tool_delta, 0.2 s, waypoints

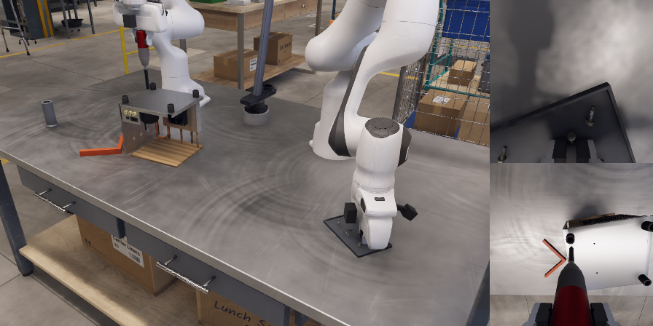R -318 293 1335, 0 100 1, 82 1 -58, 34. L 283 632 797, 0 100 -1, -2 -1 -100, 9. Camera 1408, 0 48 88, 100 0 0

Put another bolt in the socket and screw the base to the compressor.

R499500503500500500466 L500500500500500500501
